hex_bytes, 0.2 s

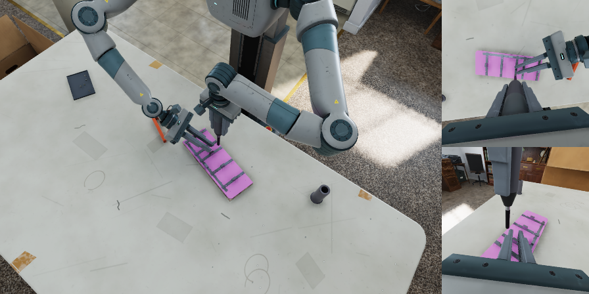R -17 990 529, 80 51 -32, -40 5 -91, 14. L 19 873 541, 0 100 1, -80 0 60, 37. Base. Camera 1056, 3 88 47, 100 -3 0

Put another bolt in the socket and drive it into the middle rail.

7067E96857CC74CAB6E1F7FC7FE7F9800800800FF1800800800
